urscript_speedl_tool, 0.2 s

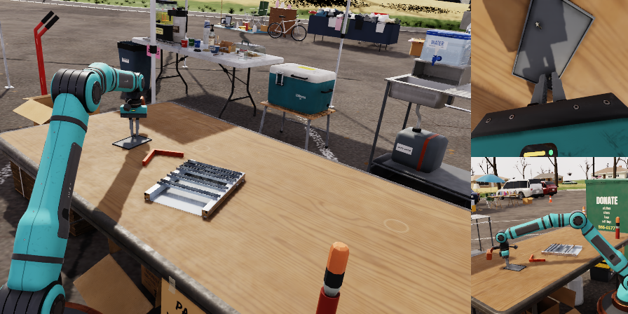R -404 631 1646, 2 100 -7, -99 1 -15, 11. Base. Camera 659, 3 40 92, 100 -8 0

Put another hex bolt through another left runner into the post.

speedl(in_tool([-0.002, -0.001, 0.004, 0.00, 0.01, -0.04]), a=5)
rq_move(229)
set_base([0.000, 0.000, 0.00])
